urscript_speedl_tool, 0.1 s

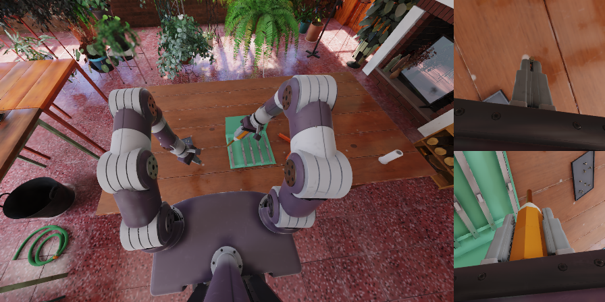R 68 629 455, -49 87 5, -87 -48 -12, 35. L -158 750 363, 39 92 2, -39 19 -90, 2. Base. Camera 1575, 0 87 50, 100 0 0

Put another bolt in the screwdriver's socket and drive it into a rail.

speedl(in_tool([0.148, 0.176, 0.048, -0.40, 0.21, 0.05]), a=5) # right
rq_move(187) # right
speedl(in_tool([0.046, 0.023, -0.005, 0.06, 0.04, -1.36]), a=5) # left
rq_move(255) # left
set_base([0.000, 0.000, 0.00])
